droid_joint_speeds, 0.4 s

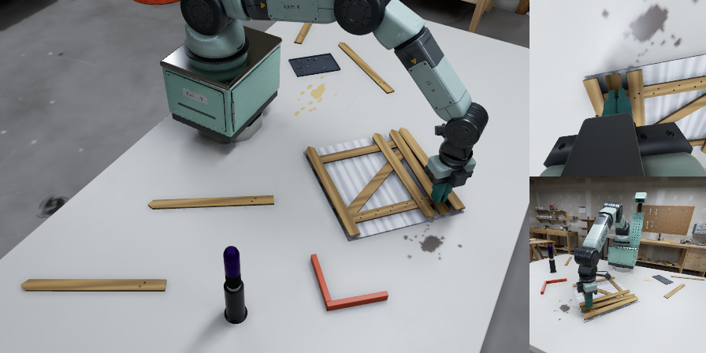R joints -4 71 -4 63 6 47 41, 614 -5 43, -1 1 -100, -67 -74 0, 5. Camera 681 -920 958, -36 59 -72, 85 52 0

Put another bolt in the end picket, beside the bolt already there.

[0.00, 0.04, 0.00, -0.02, 0.00, -0.01, 0.00, 0.94]
